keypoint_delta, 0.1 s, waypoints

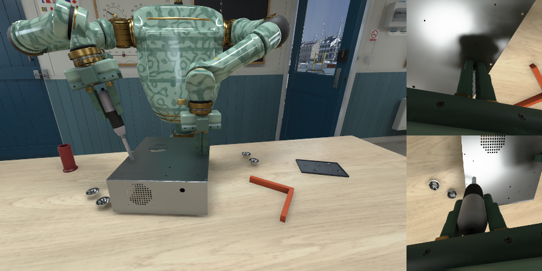R -241 114 488, 24 97 3, 96 -24 14, 31. L -10 247 525, -1 100 0, 99 1 15, 6. Base. Camera 364, 0 35 94, 100 1 0

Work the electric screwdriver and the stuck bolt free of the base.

R485503496529495504508493502 L502509500499499500508499501 B500500500
